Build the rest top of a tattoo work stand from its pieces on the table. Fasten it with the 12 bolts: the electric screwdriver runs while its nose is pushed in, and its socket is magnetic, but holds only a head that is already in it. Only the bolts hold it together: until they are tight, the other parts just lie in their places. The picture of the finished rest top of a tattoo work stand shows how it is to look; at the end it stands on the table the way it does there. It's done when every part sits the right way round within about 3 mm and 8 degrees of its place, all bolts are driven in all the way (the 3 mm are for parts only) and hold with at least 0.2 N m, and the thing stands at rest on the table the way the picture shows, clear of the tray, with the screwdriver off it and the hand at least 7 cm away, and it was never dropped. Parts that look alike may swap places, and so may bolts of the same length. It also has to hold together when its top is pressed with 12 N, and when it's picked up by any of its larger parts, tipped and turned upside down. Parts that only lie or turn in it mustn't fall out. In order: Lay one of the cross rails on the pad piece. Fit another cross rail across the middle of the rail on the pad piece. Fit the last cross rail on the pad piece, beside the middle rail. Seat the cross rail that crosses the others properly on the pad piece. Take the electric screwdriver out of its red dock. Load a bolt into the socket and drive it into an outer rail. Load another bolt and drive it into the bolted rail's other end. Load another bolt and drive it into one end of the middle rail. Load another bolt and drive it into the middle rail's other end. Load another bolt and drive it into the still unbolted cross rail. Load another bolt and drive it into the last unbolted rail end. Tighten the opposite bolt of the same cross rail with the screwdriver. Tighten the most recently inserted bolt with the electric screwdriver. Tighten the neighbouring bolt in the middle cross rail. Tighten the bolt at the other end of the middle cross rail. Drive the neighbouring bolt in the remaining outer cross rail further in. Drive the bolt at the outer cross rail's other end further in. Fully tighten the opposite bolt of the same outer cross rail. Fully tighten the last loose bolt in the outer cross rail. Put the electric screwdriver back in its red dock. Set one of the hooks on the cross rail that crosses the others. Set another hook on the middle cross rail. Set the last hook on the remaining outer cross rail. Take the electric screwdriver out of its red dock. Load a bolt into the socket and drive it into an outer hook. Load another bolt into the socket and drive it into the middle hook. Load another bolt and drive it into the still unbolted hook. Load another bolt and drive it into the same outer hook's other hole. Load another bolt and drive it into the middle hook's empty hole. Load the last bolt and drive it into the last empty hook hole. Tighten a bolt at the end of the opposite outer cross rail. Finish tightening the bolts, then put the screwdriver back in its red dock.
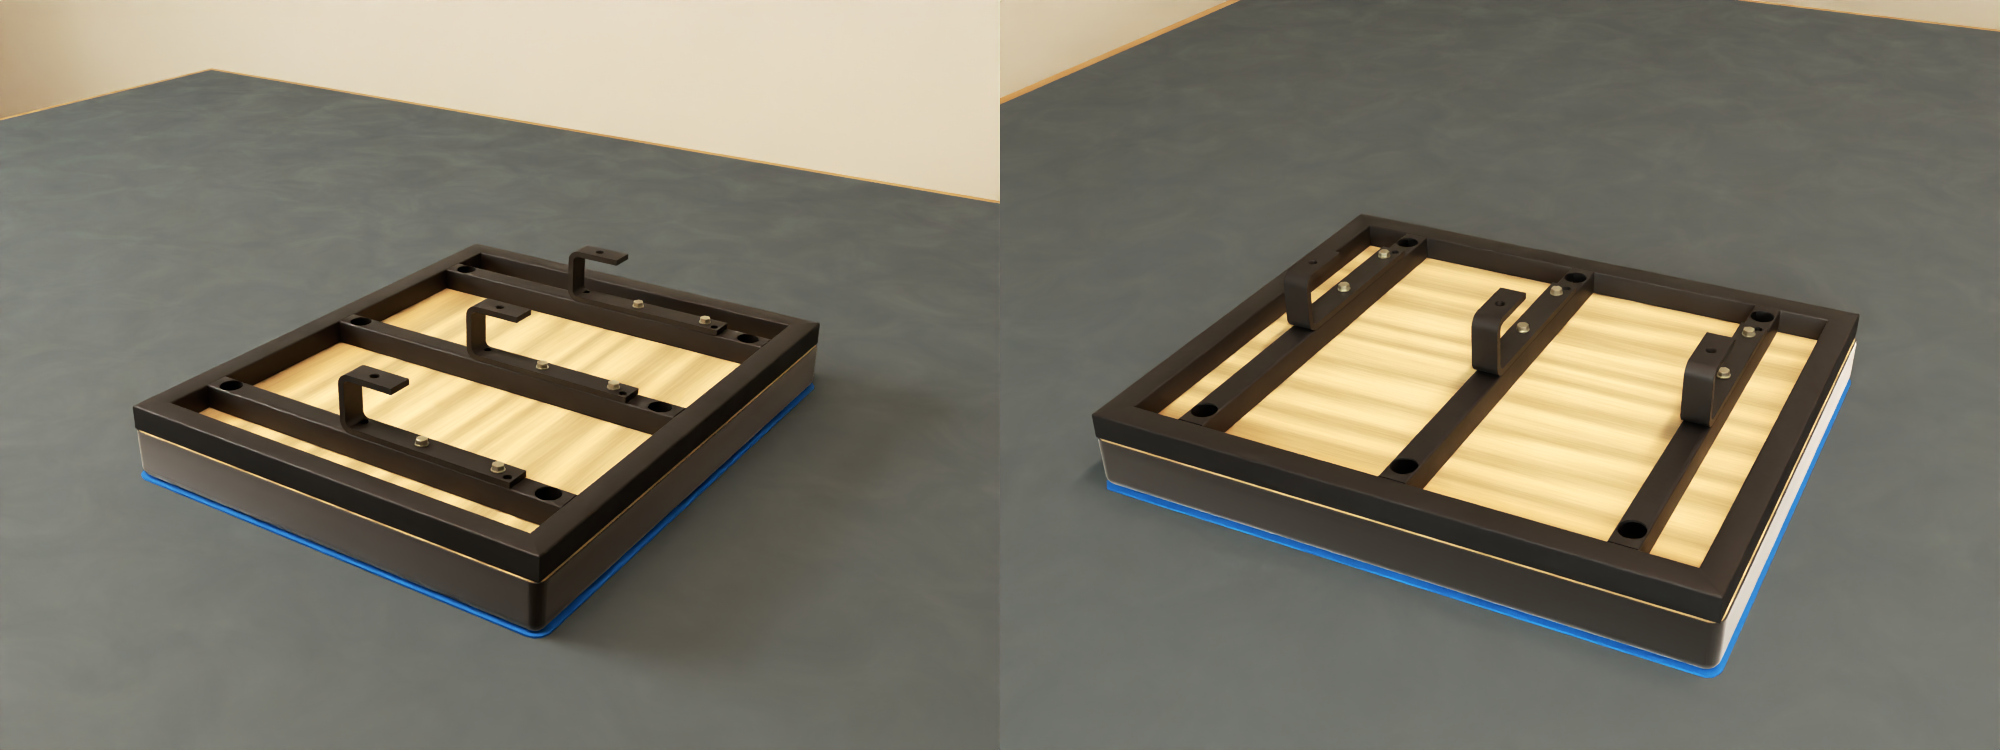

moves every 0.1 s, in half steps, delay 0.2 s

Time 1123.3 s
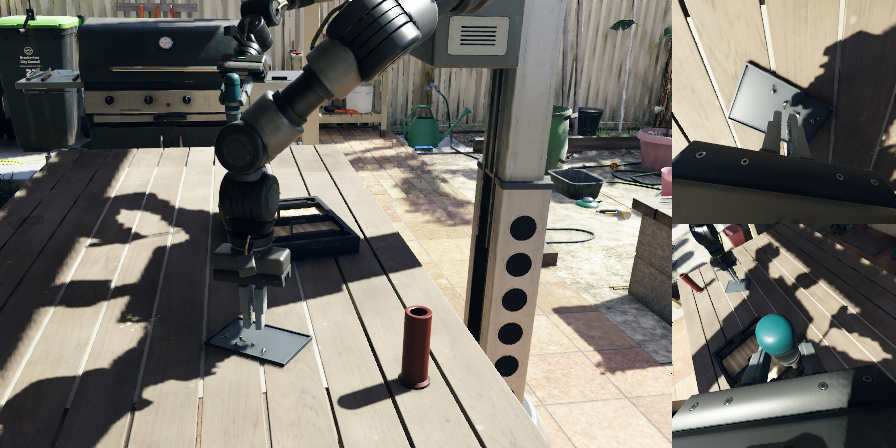C520 R440561623483564425403500522036e473497732 L470626480500600500402500518009e514512478

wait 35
L502502500
L502510500500498500500
L502520502500496500500
L500528502500494500500
L500530502
L500524500e489514513
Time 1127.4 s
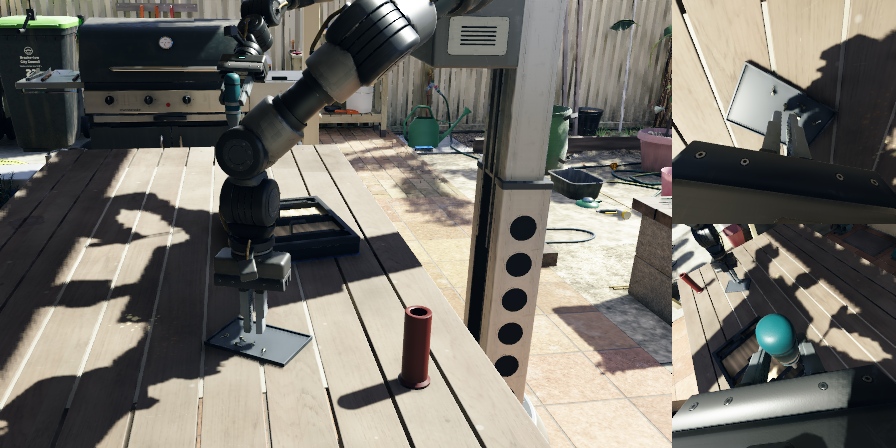C520 R440561623483564425403500522036e473497732 L470628480500600500401500517009e513514479

L502518500500498500500
L500510500
L502508500
hold
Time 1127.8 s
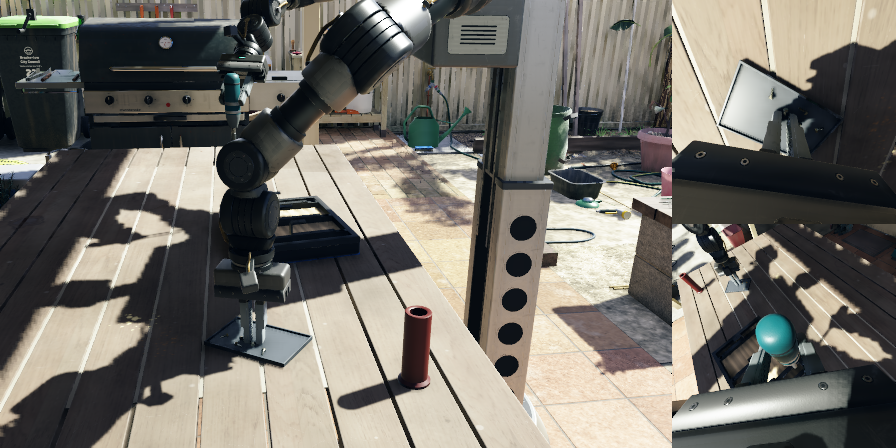C520 R440561623483564425403500522036e473497732 L470633480500600500401500514009e512517481

L500504498500500500497
hold
hold
L502504500500500500497
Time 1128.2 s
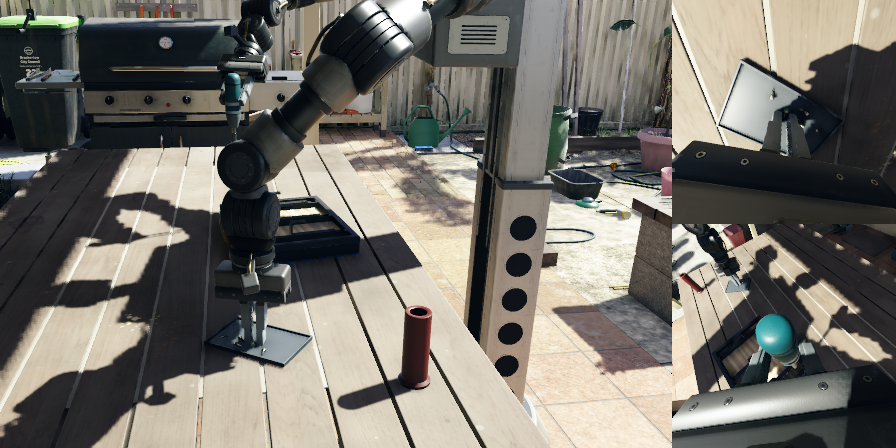C520 R440561623483564425403500522036e473497732 L470633480500600500401500514002e511517481

hold
hold
L502504500500500500508
hold
